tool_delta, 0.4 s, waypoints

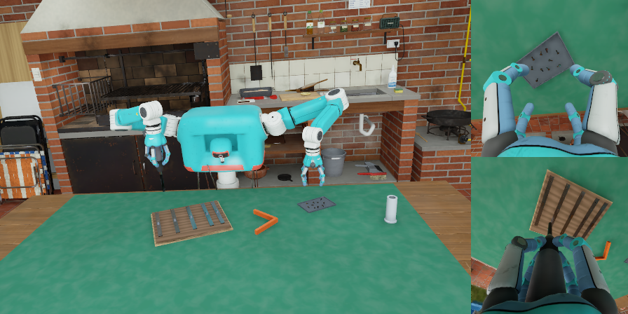R -348 482 1365, 0 100 0, 99 0 -13, 22, tips 0 -16 123, 16 0 123, 0 19 122, -20 0 123. L 300 662 1488, 0 100 0, -83 0 -56, 84, tips 0 49 123, 48 0 123, 0 -48 123, -48 0 123. Base. Camera 1543, -2 33 94, 100 7 0

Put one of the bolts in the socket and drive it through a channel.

R500500499500500500485t498520489i479504488m492469479r533502478 L501483499502499500501t500500500i500500500m500500500r499500500 B500500500
